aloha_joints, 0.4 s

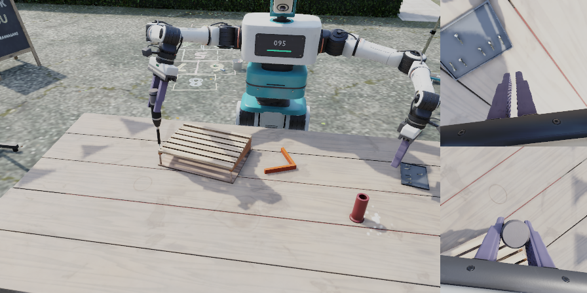R joints 107 64 -91 94 -101 98 -107, 520 -436 265, 25 -24 -94, -70 -71 0, 36. L joints 66 73 -70 83 -88 81 65, 464 470 71, 6 -15 -99, 84 -53 13, 9. Torso joints 323. Base. Camera 1634 -20 875, -82 -13 -56, -15 99 0
[1.151, 1.281, -1.224, 1.446, -1.540, 1.418, 1.129, 0.07, 1.874, 1.109, -1.589, 1.649, -1.764, 1.719, -1.871, 0.28, 0.323, 0.000, 0.000, 0.000]

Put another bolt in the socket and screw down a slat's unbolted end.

[1.159, 1.221, -1.255, 1.329, -1.680, 1.460, 1.417, 0.08, 1.877, 1.106, -1.587, 1.648, -1.762, 1.723, -1.871, 0.16, 0.323, 0.000, 0.000, 0.000]
